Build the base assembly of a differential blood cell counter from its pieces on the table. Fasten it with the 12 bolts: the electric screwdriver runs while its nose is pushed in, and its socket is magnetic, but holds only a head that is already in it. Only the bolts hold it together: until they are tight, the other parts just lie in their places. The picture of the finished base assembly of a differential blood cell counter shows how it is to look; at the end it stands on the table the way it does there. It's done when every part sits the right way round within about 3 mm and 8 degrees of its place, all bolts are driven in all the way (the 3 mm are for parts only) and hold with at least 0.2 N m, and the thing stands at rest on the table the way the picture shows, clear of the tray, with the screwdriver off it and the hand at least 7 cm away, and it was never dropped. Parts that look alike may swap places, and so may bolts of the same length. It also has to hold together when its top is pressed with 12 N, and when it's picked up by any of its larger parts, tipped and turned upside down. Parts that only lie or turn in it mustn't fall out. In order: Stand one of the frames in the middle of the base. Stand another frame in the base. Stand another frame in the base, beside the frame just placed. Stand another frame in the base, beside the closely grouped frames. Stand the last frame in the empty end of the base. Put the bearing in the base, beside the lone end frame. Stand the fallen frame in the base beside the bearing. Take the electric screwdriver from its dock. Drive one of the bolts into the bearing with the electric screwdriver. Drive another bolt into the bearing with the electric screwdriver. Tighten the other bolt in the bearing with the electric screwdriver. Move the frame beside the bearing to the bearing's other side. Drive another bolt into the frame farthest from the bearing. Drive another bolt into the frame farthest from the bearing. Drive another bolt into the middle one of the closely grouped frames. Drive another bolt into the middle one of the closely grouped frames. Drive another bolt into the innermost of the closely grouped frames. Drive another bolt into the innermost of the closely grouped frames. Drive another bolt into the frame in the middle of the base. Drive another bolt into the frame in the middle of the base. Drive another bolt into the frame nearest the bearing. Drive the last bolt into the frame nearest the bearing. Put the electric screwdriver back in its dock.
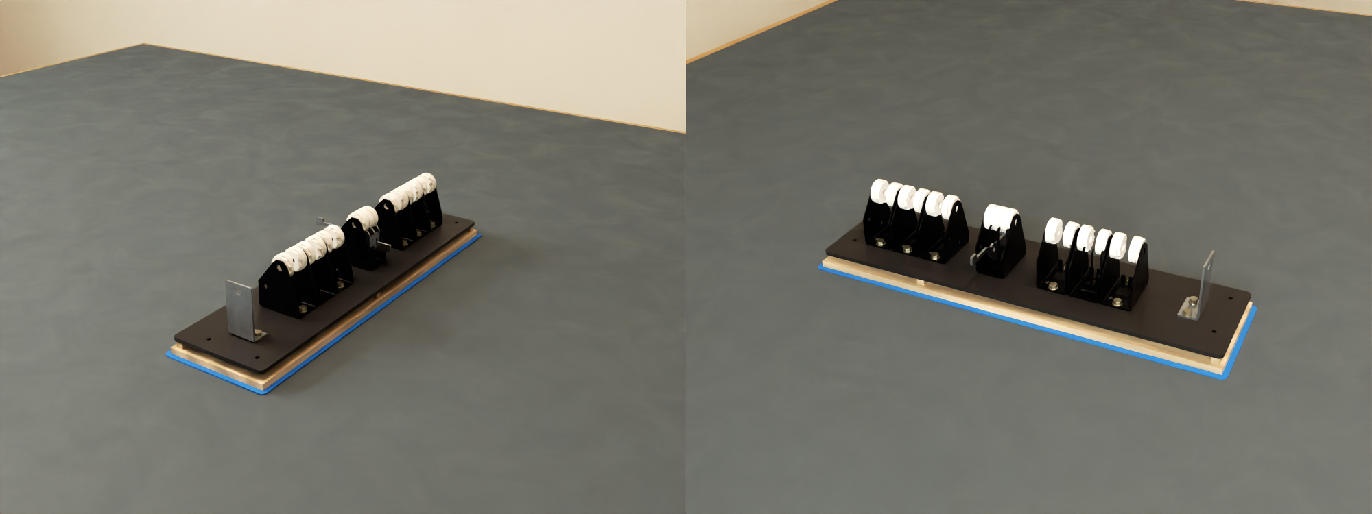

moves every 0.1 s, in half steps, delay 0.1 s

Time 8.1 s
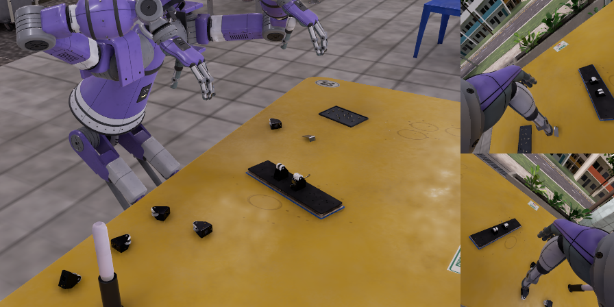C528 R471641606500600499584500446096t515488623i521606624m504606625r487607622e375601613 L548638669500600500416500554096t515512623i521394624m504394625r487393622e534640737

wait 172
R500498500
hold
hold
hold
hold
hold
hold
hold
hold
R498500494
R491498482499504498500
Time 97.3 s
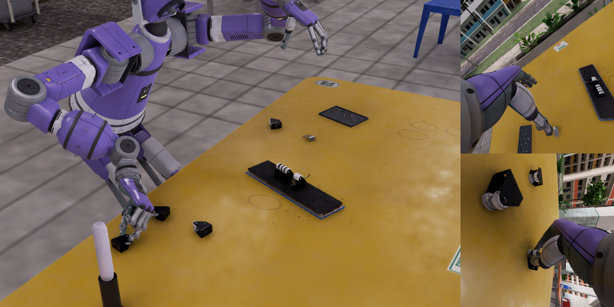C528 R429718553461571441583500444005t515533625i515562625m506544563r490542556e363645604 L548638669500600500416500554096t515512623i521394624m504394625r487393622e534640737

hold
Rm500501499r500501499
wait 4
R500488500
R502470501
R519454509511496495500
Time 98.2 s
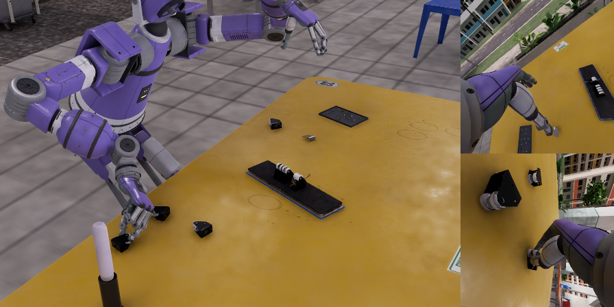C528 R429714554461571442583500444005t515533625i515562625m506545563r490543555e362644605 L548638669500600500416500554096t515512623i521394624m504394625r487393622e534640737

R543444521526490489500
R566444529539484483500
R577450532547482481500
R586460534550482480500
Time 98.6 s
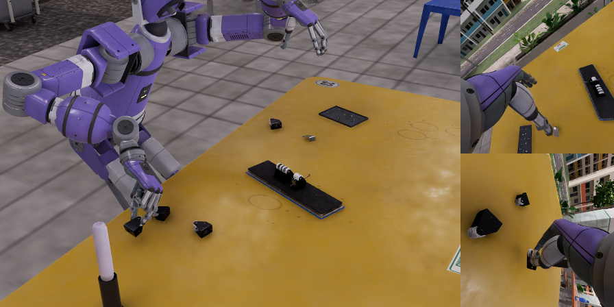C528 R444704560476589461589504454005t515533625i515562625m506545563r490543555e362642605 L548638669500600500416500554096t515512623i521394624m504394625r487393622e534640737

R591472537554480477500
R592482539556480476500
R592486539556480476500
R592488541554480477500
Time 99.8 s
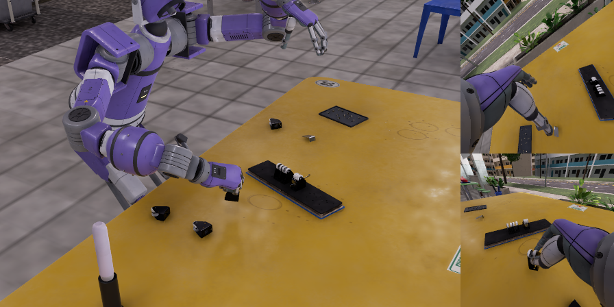C528 R501706587514574565599487494005t515533625i515562625m506545563r490543555e407666594 L548638669500600500416500554096t515512623i521394624m504394625r487393622e534640737

R535538515520492490500
R514526505
R504512501502500499500
hold
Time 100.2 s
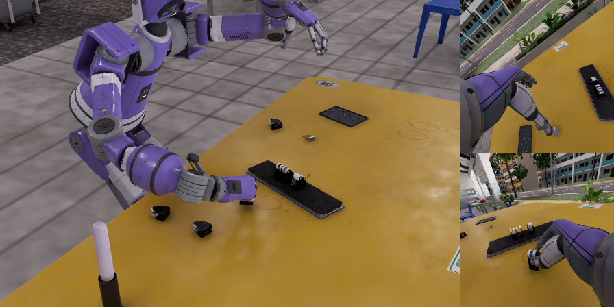C528 R504710589514570570599484496005t515533625i515562625m506545563r490543555e415671597 L548638669500600500416500554096t515512623i521394624m504394625r487393622e534640737

hold
hold
hold
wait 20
R500502500502500499500
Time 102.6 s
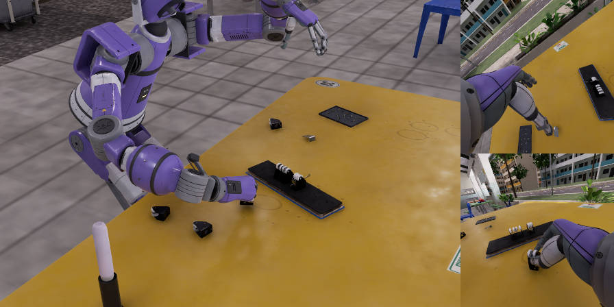C528 R504710589514570570599485496005t515533625i515562625m506545563r490543555e415671597 L548638669500600500416500554096t515512623i521394624m504394625r487393622e534640737

R500504500506498498500
R498508501508498500500
R498512499508498500500
R500512500506498500500
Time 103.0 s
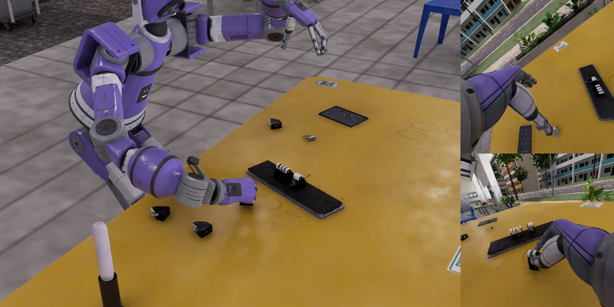C528 R503711589514567573599484496005t515533625i515562625m506545563r490543555e417672597 L548638669500600500416500554096t515512623i521394624m504394625r487393622e534640737

R500508500
R500504500
R498504499
R500504500
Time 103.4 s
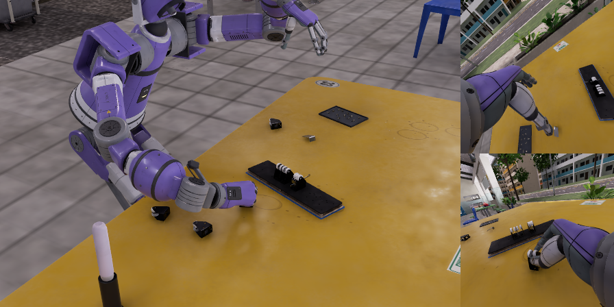C528 R503713589513566574599484496005t515533625i515562625m506545563r490543555e418673598 L548638669500600500416500554096t515512623i521394624m504394625r487393622e534640737

R500504500
R500504500
R500500500
hold
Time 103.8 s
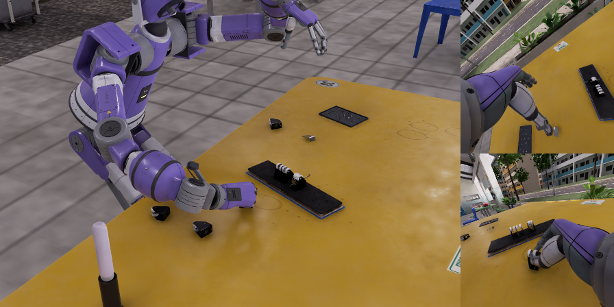C528 R503713589513566574599484496005t515533625i515562625m506545563r490543555e419673598 L548638669500600500416500554096t515512623i521394624m504394625r487393622e534640737

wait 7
Rt501507498i501493498
Rt500502500i500498500
Rt500499500i500501500
Rt500499500i500501500
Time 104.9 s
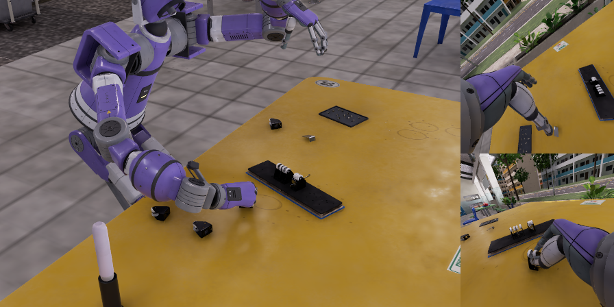C528 R503713589513566574599484496007t515532625i515562626m506545563r490543555e418673598 L548638669500600500416500554096t515512623i521394624m504394625r487393622e534640737

Rt500498500i500502500
Rt500498500i500503500
Rt500493500i500506500m500500502r500499502
Rm500499505r500499505
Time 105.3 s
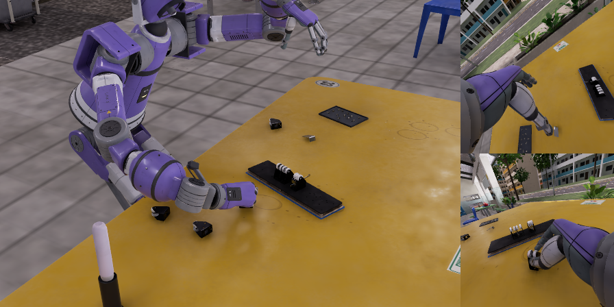C528 R503713589513566574599485496014t515527625i515567626m506545564r490542557e418673598 L548638669500600500416500554096t515512623i521394624m504394625r487393622e534640737

Rm500498508r500499505
Rm500499507r500499505
Rm500500502r500499505
Rm500500502r500499505
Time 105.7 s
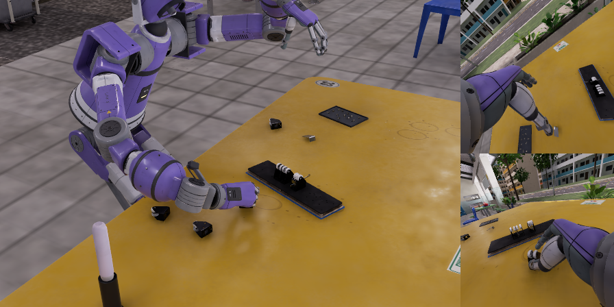C528 R503713589513566574599485496017t515524625i515570626m507543570r490541563e419673598 L548638669500600500416500554096t515512623i521394624m504394625r487393622e534640737

Rm500500502
hold
Rm500500502
Rm500501502
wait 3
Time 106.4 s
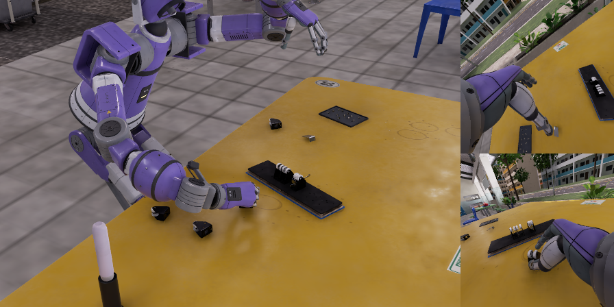C528 R503713589513566574599485496018t515524625i515570626m507544574r490540566e419673598 L548638669500600500416500554096t515512623i521394624m504394625r487393622e534640737

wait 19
R499490496
R496476487
R497460480493498506500
R498452478485492513500
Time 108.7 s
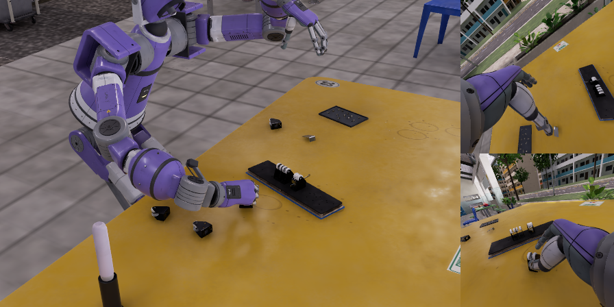C528 R503708587512567573599486497018t515524625i515570626m507544574r490540566e419671597 L548638669500600500416500554096t515512623i521394624m504394625r487393622e534640737

R500456485471490523500
R504472499458488528500
R503486512450490528500
R502490516444494522500
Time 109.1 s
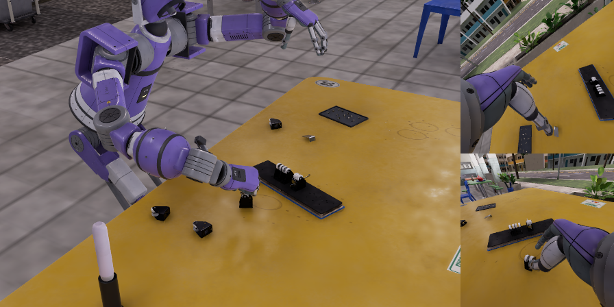C528 R502703585491587549600507506018t515524625i515570626m507544574r490540566e420661595 L548638669500600500416500554096t515512623i521394624m504394625r487393622e534640737

R502490516439498513500e461458486
R500490516438502503500
R498492517441504496500
R497492518440506487500
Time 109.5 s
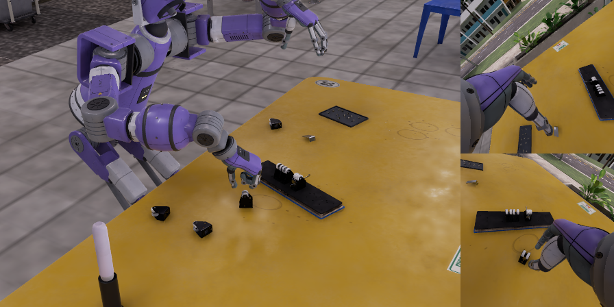C528 R503701587490599508600510500018t515524625i515570626m507544574r490540566e411654592 L548638669500600500416500554096t515512623i521394624m504394625r487393622e534640737

R496496516445506480500
R496498516449506475500
R498506517463504477500
R500516516477502484500
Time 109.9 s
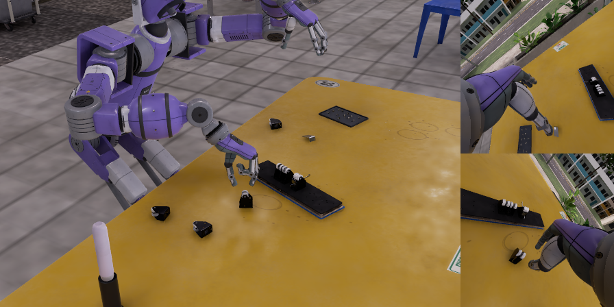C528 R502701589504597478600494496018t515524625i515570626m507544574r490540566e402654592 L548638669500600500416500554096t515512623i521394624m504394625r487393622e534640737

R501516510490500493500
R501510504
hold
hold
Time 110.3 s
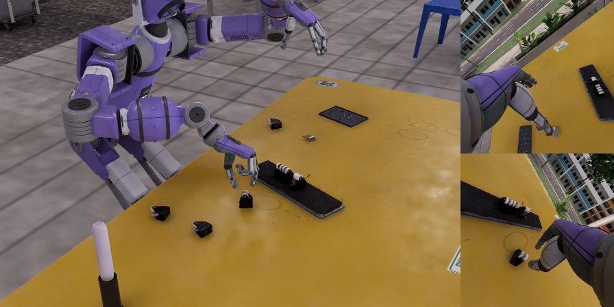C528 R503703590508596474600491496018t515524625i515570626m507544574r490540566e401655592 L548638669500600500416500554096t515512623i521394624m504394625r487393622e534640737

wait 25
R501500502
R501508510
R501516520500498500500
R501526520498496501500
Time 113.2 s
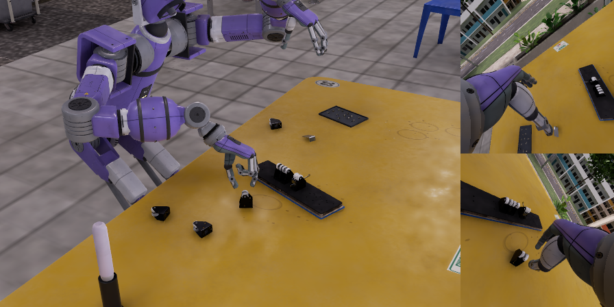C528 R503705592508596474600491496018t515524625i515570626m507544574r490540566e401656592 L548638669500600500416500554096t515512623i521394624m504394625r487393622e534640737

R502530516499496498500
R500528508
R501520504500498500500
R501514498
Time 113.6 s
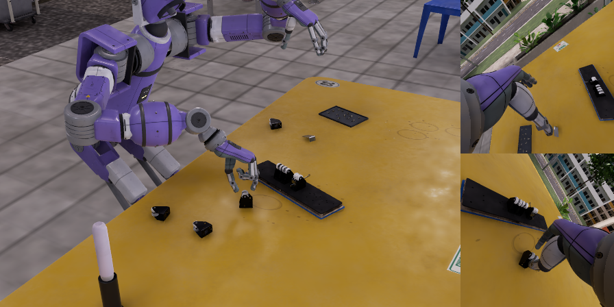C528 R503710594509596473600490498018t515524625i515570626m507544574r490540566e402658593 L548638669500600500416500554096t515512623i521394624m504394625r487393622e534640737

R501514498
R499510498
hold
hold
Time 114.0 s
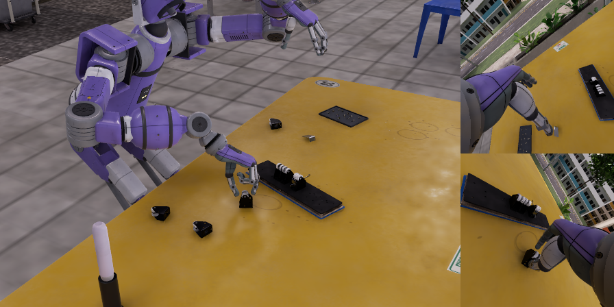C528 R503712594509596473600491499018t515524625i515570626m507544574r490540566e402659593 L548638669500600500416500554096t515512623i521394624m504394625r487393622e534640737

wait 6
R501502498t500502500i500498500
Rt500507500i500494500
Ri500494500
Rt500506500i500493500
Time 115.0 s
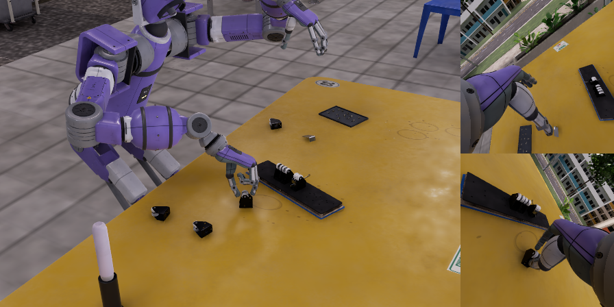C528 R504712593509596473600491499010t515529625i515565626m507544574r490540566e402659593 L548638669500600500416500554096t515512623i521394624m504394625r487393622e534640737

Rt500506500i500493500
Rt500506500i501493500
Rt500504499i500496499
Rt501508497i501492497m500500498r500500499
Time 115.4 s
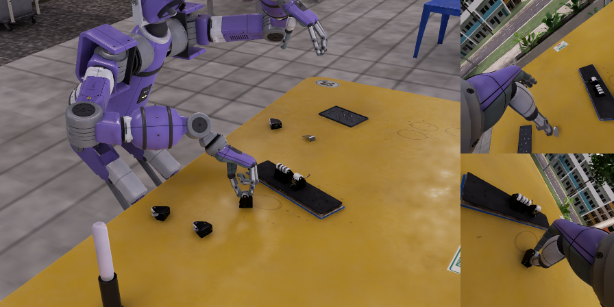C528 R504712593509596473600491499006t515531626i515561627m507544574r490540566e402659593 L548638669500600500416500554096t515512623i521394624m504394625r487393622e534640737

Rt501511496i501490496m500500497r500500497
Rm500500497
Rt501510497i502490497m500500497r500500497
Rm500500497r500500497
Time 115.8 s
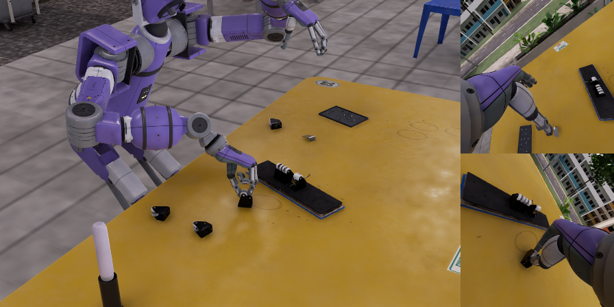C528 R504712593509596473600491499003t515534624i516559625m507544571r490540563e402659593 L548638669500600500416500554096t515512623i521394624m504394625r487393622e534640737

Rm500500497
Rm500500497r500500497
Rm500500497
Rm500500497r500501497
Rm500500497
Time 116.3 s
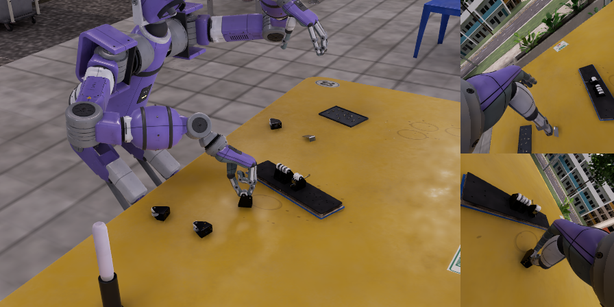C528 R504712593509596473600491499003t515534624i516559626m507544566r490541558e402659593 L548638669500600500416500554096t515512623i521394624m504394625r487393622e534640737

Rt501506498i501494498m500500499r500500499
Rt500501500i500499500m500500501r500499501
Rt500499500i500501500m500500502
Rt500499500i500501500
Rt500498500i500502500r500500501
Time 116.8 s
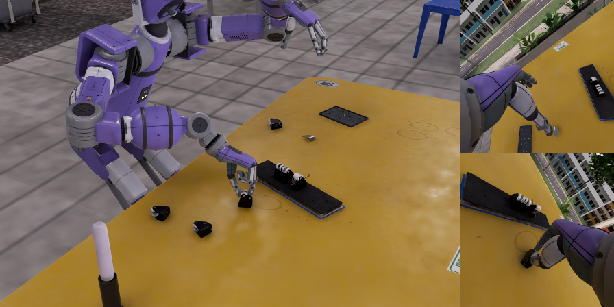C528 R504712593509596473600491499006t515532624i516561626m507544567r490540558e402659593 L548638669500600500416500554096t515512623i521394624m504394625r487393622e534640737

Rt500498500
Rt500493500i499507500m500500502r500500502
Rt500493500i499507500r500500504
Rm500500502r500500505
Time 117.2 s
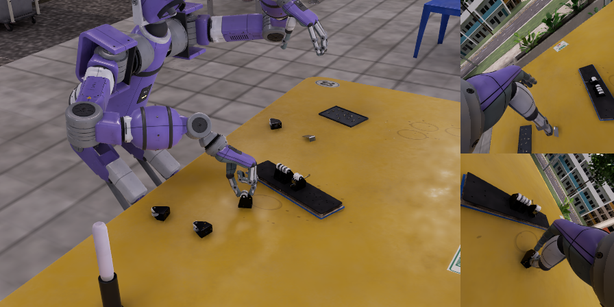C528 R504712593509596473600491499014t514526625i516567626m507544568r490540561e402659593 L548638669500600500416500554096t515512623i521394624m504394625r487393622e534640737

Rm499500502r500500505
hold
Rm500500502
Rm500500502
Rm500500502
Rm500500502
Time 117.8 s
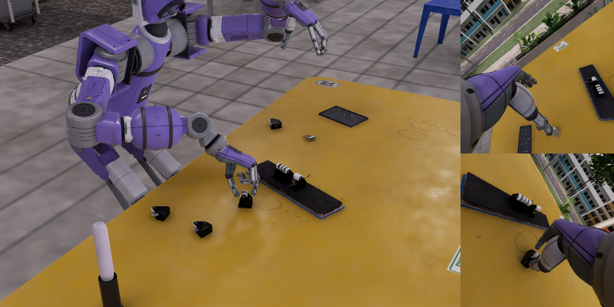C528 R504712593509596473600491499018t514524624i515569626m506544572r490540566e402659593 L548638669500600500416500554096t515512623i521394624m504394625r487393622e534640737

Ri500500499m500500502
hold
Rm500500502
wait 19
R500496500
R499484502
R497470505e498482499
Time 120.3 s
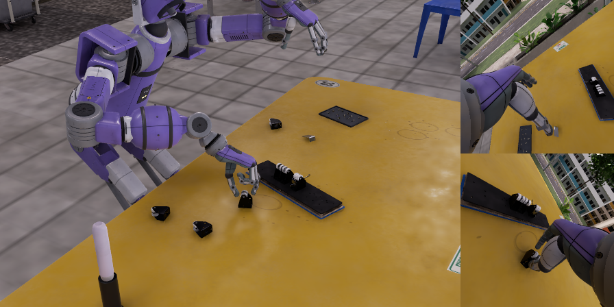C528 R503711593509596473600491499018t514524624i515569625m506544575r490540566e402658593 L548638669500600500416500554096t515512623i521394624m504394625r487393622e534640737

R496454509
R496448501
R497458476
R498480461
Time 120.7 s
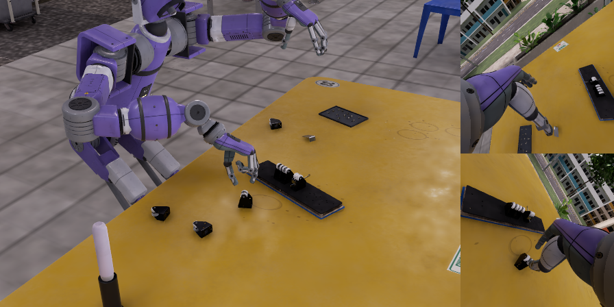C528 R503702593509596473600491499018t514524624i515569625m506544575r490540566e401654592 L548638669500600500416500554096t515512623i521394624m504394625r487393622e534640737

R497504476
R499514496
R501512504
hold
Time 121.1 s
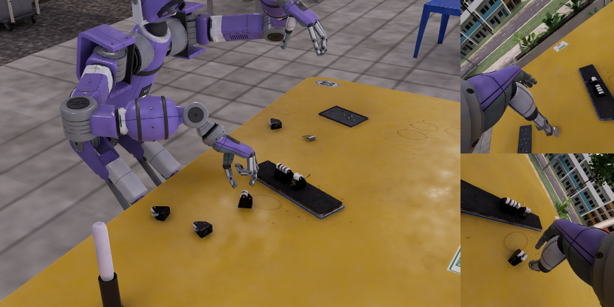C528 R503703590509596473600491499018t514524624i515569625m506544575r490540566e400655593 L548638669500600500416500554096t515512623i521394624m504394625r487393622e534640737

hold
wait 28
R501504502500504500500
R501512512500512500500
R503520520500518500500
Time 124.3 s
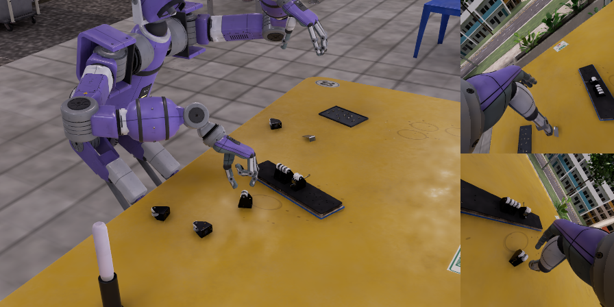C528 R503704591508596473599491495018t514524624i515569625m506544575r490540566e401655593 L548638669500600500416500554096t515512623i521394624m504394625r487393622e534640737

R504528522500520500500
R502530516500516500500
R502526508
R500518500500502500500
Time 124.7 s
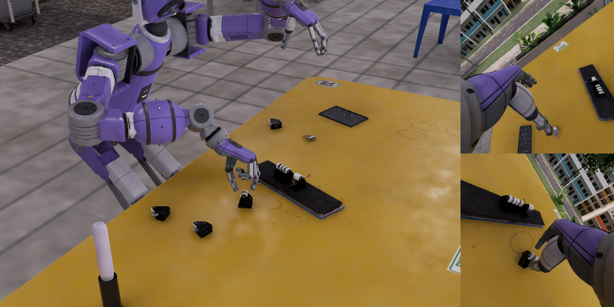C528 R503709594505596472598491485018t514524624i515569625m506544575r490540566e404658593 L548638669500600500416500554096t515512623i521394624m504394625r487393622e534640737

R501516498
R499514498
hold
R499502498
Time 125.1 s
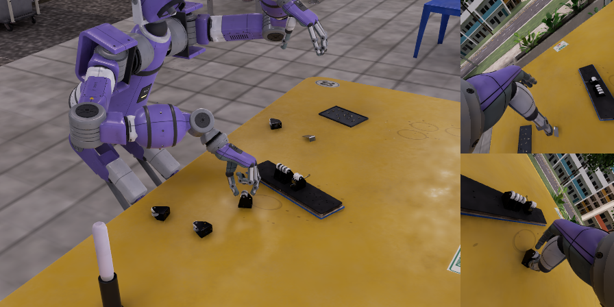C528 R503712594505596473598491484018t514524624i515569625m506544575r490540566e404660593 L548638669500600500416500554096t515512623i521394624m504394625r487393622e534640737

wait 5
Rt501503500i500499500
Rt501506500i500497500
hold
Rt500505500i499497500
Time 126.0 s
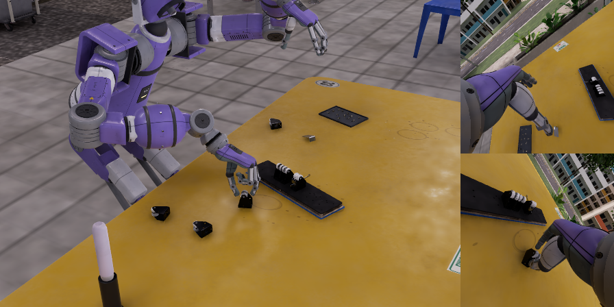C528 R503712593505596472598491484013t515528624i516568625m506544575r490540566e404660593 L548638669500600500416500554096t515512623i521394624m504394625r487393622e534640737

Rt500504500i500496500
Rt500504500
Rt500504500i500496500
Rt500505500i500496500
